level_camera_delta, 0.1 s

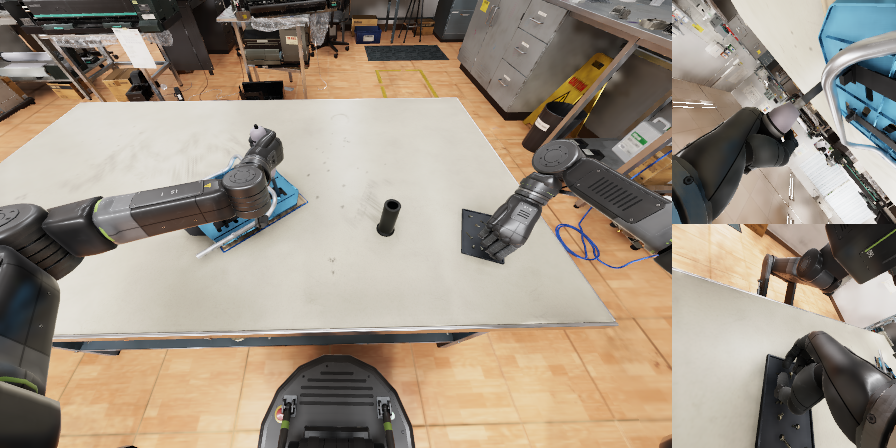R 381 482 271, -6 100 1, -60 -3 -80, 0, tips 17 36 106, 19 58 108, 7 43 74, -10 40 66, -21 39 59. L -209 334 486, -67 9 74, -74 -14 -66, 0, tips 36 -62 104, 20 -35 71, 6 -34 71, -9 -29 68, -21 -28 66. Base. Camera 1252, 0 81 59, 100 0 0

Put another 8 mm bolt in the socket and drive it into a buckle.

R503506499500502500500t500501500i500500500m500500500r500500500l500500500 L501504500500501500500t499496498i501489485m500490483r498488481l498488481 B500500500
